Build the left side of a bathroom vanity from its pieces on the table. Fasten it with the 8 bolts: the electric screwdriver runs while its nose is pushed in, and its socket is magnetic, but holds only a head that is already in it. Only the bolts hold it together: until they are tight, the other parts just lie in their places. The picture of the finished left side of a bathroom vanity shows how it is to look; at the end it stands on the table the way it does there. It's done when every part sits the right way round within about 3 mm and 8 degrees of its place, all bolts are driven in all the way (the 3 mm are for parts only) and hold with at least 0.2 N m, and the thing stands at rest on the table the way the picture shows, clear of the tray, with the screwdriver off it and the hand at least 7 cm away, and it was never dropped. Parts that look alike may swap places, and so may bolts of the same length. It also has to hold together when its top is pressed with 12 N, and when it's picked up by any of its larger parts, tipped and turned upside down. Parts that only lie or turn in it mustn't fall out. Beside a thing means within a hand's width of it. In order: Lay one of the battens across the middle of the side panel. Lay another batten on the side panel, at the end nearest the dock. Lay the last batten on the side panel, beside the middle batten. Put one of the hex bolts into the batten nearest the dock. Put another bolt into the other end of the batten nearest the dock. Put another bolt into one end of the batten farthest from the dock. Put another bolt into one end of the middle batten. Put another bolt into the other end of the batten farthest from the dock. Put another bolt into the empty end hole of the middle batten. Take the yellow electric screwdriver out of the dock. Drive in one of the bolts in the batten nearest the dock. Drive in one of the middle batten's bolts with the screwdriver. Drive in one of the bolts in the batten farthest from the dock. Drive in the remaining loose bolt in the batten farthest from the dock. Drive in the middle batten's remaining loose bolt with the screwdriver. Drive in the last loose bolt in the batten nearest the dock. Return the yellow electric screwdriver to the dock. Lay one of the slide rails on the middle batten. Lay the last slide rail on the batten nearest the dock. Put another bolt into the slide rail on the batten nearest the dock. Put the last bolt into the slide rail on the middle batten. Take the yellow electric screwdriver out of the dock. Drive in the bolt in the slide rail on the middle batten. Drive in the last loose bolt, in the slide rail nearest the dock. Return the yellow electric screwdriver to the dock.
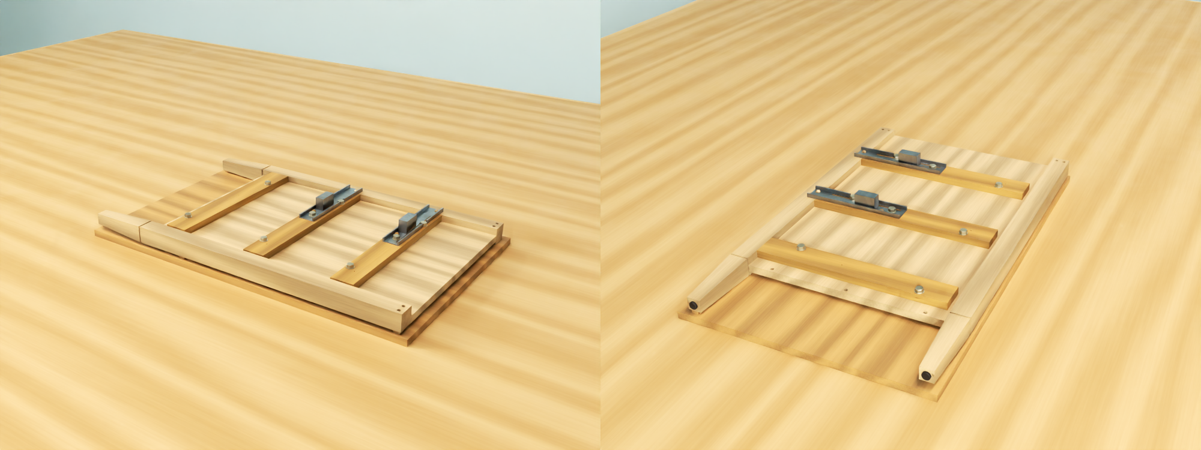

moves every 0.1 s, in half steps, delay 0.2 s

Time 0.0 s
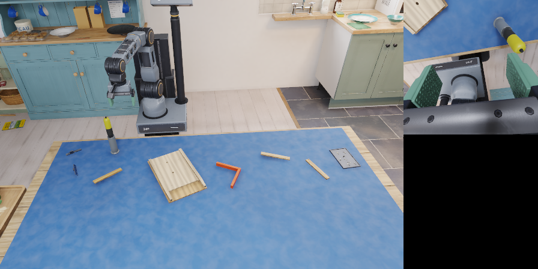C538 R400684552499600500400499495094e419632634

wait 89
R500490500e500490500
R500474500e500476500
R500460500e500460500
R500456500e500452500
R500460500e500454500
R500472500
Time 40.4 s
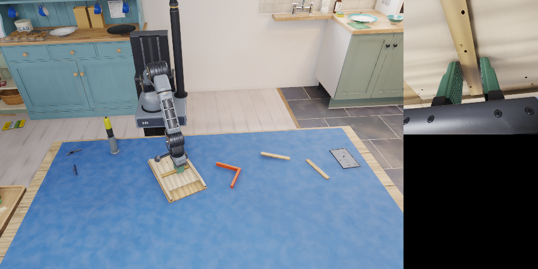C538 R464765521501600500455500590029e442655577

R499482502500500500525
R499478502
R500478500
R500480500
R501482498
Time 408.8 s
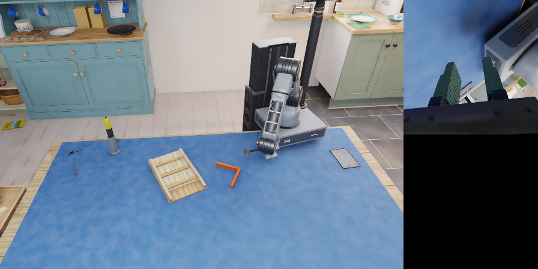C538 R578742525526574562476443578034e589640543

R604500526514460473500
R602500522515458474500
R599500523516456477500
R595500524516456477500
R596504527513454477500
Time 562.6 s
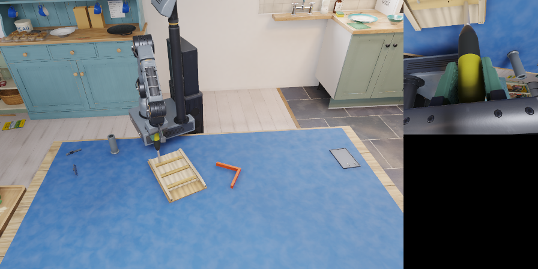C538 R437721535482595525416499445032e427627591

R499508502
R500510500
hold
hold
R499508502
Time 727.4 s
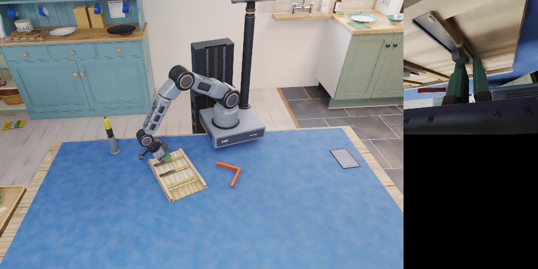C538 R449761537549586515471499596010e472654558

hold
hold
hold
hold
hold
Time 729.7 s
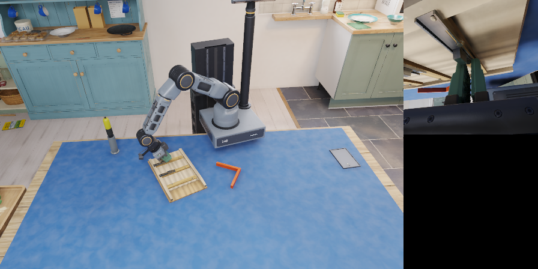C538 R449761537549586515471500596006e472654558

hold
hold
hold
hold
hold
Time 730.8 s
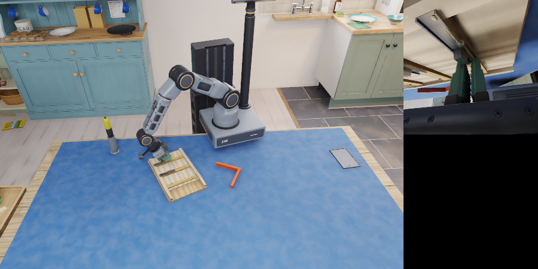C538 R449761538549586515471500596006e472654559

R504502501491500531500
R504502501491500531500
R504504501490500533500
R504504501490500533500
R504504501490500528500
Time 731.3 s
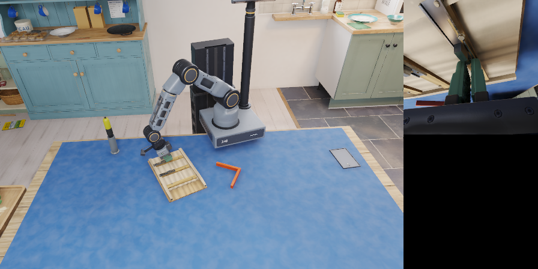C538 R450761537530595510471499596006e478647560

R504506501492500527500
R504506501493500525500
R506506502493500522500
R504504501496500512500
hold
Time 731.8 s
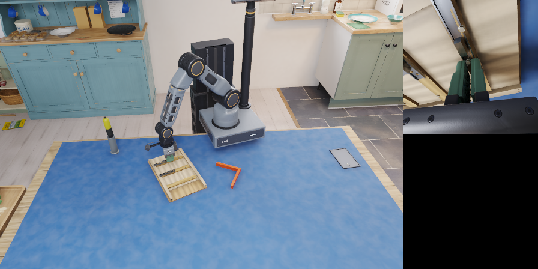C538 R451763538503600502471499596006e485640562

hold
hold
hold
R502502501
R500504500
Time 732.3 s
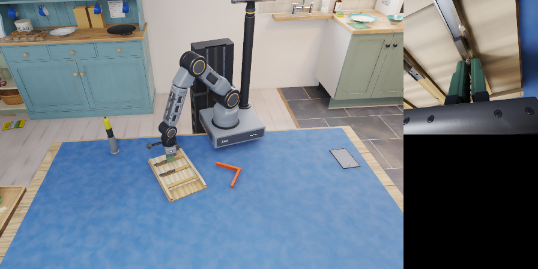C538 R451763538497600499471500596006e486639562

R497504500
hold
R497506500
hold
hold
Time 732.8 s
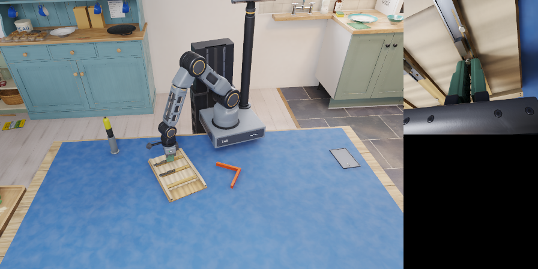C538 R451763538498600499471500596006e486640562

R501506498
R503506500
hold
hold
R503506500501500498500
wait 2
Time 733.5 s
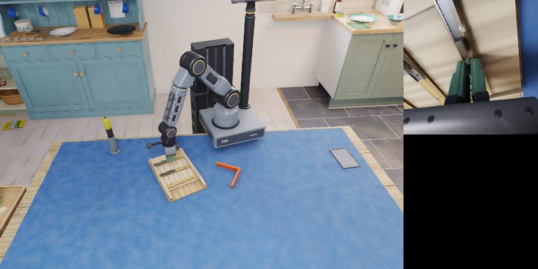C538 R451763537497600499471500596006e486640562

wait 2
R501504498
R502504497
hold
R503504500
hold
R503504502
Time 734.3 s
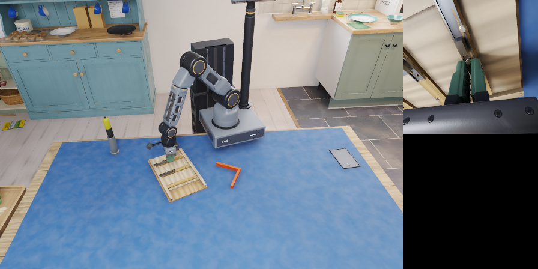C538 R451763537497600500472499596006e486640562

R500504503
hold
R497504500
R497504498
hold
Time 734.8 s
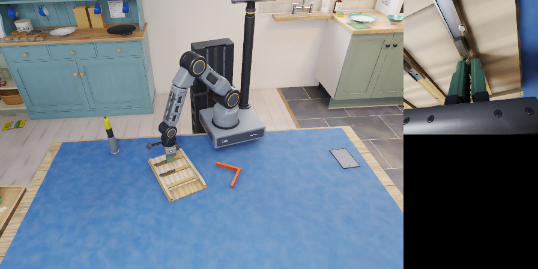C538 R451763538497600500471500596006e486639562

R500504497
R502506497
hold
R503506500
hold
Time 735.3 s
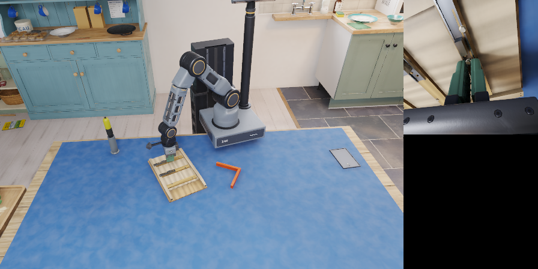C538 R451763537497600500472499596006e486640562

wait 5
R503504500
R502504497
hold
R503504500
hold
R503504502
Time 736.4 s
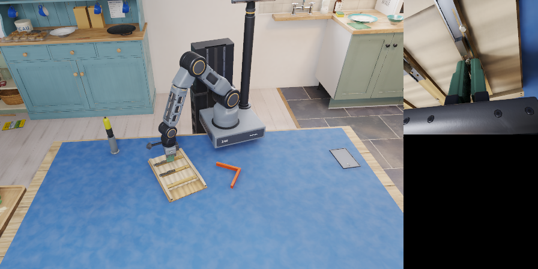C538 R451763537497600500472499596006e486640562

hold
R499504502
hold
R497502500
R498502499
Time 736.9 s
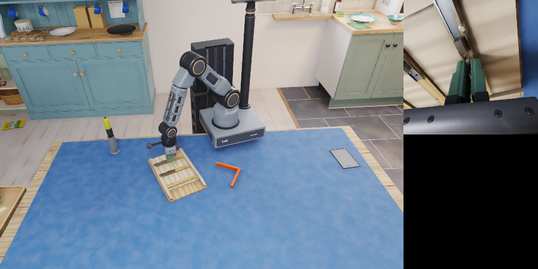C538 R451763538497600500471500596006e486640562

R498502496
hold
R501502496
R501502498
R500500500
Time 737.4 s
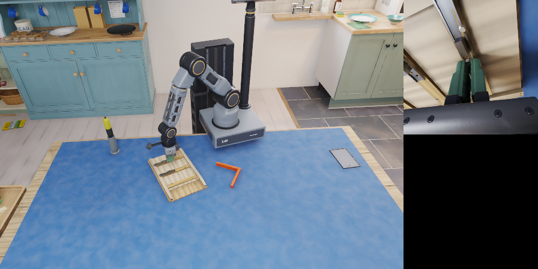C538 R451763537498600500471499596006e486640562

hold
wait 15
R500502500500500500514
R500502500500500500505
hold
hold
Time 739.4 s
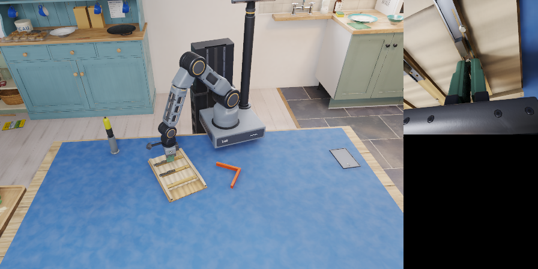C538 R451763537498600500471500596006e486640562

R500498500500500500525
R501490498
R503482500501500496500
R502478501504500488500
R500478500505500481500
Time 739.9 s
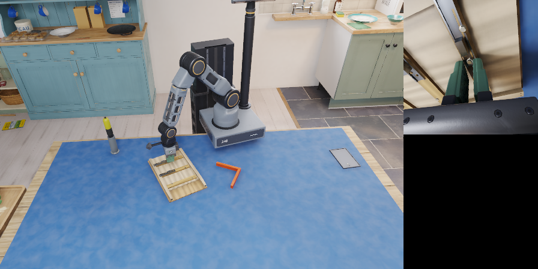C538 R451763537498600500471500596011e486639562

R500482500506500479500
R502486501506500479500
R499490502505500484500
R499492502504500485500
hold
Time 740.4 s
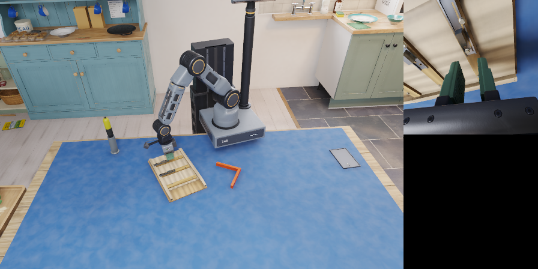C538 R451757538513599504471499596027e485639563

R500498500
hold
hold
hold
hold
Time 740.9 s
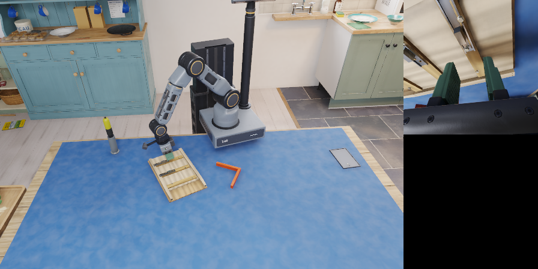C538 R451756538519598506471500596036e484640563

hold
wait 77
R500498500
R507486501501494498500
R518474499501488498500
R538468497501476496500
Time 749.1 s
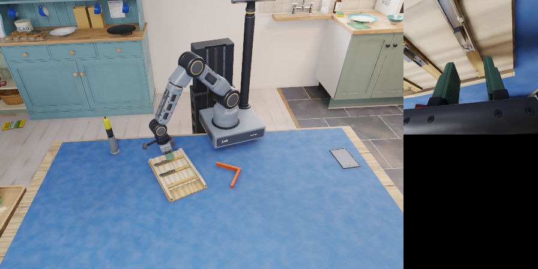C538 R451756538519598506471500596036e484640563

R557470496502464494500
R575472495505454494500
R589476497506446492500
R597480500507440491500
R600482503507438491503
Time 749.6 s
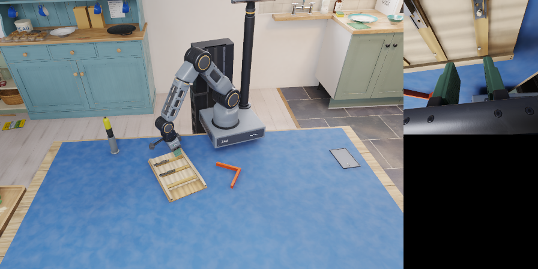C538 R463749537520597514448499585036e493634564

R604484501509438492500
R605486499511438493500
R601488495512438494500
R598488496511438496496
R598492496511438496500
